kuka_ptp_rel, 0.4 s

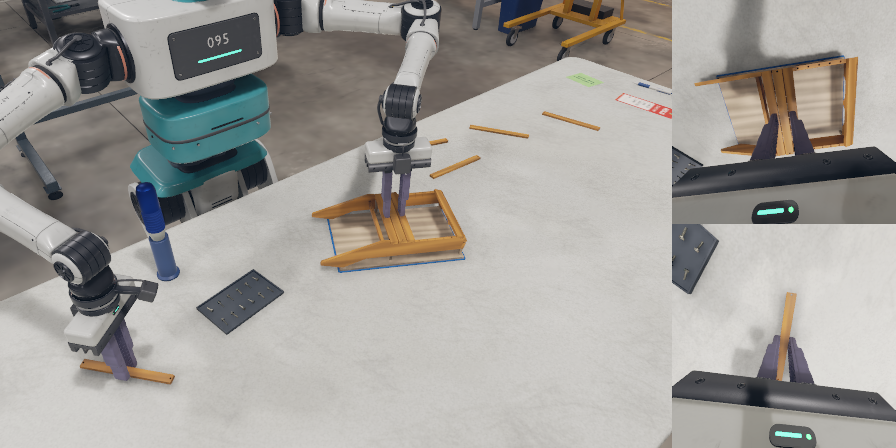R joints 71 66 -85 90 -98 78 -15, 460 -419 21, 0 -1 -100, 64 -77 1, 16. L joints 91 41 -100 96 -91 80 25, 483 198 81, 1 0 -100, 51 86 1, 22. Torso joints 327. Base. Camera 1139 -488 809, -61 48 -63, 63 78 0

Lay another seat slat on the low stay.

R: PTP_REL {A1 4.88, A2 2.57, A3 3.25, A4 9.06, A5 2.06, A6 8.36, A7 5.76}
R: GRIP(12.8)
L: PTP_REL {A1 4.68, A2 4.60, A3 2.66, A4 5.84, A5 3.52, A6 5.34, A7 0.86}
